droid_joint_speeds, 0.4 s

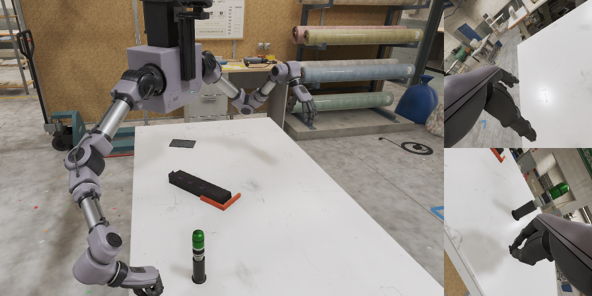R joints 0 59 59 114 -67 -114, 390 -613 36, 34 -1 -94, 43 89 14, 0, tips 14 40 124, 21 51 125, 5 43 69, -12 41 61, -27 39 55. L joints 26 36 123 55 -103 0, 499 331 318, 0 0 -100, -87 50 0, 96, tips 15 12 123, 26 -105 124, 5 -106 125, -16 -106 122, -40 -102 103. Torso joints 462. Base. Camera 842 -1048 831, -43 78 -45, 87 49 2

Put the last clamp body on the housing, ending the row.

[-0.07, 0.07, 0.09, 0.07, 0.04, 0.05, 1.00, 0.000, 0.000, 0.000, 0.000, 0.000, 0.000, 0.000, 0.000, 0.000, 0.000, 0.000, 0.000, 0.000, 0.000, 0.000, 0.00, 0.00, 0.00, 0.00, 0.00, 0.00, 0.00, 0.000, 0.000, 0.000, 0.000, 0.000, 0.000, 0.000, 0.000, 0.000, 0.000, 0.000, 0.000, 0.000, 0.000, 0.000, 0.000, 0.000, 0.000, 0.000]
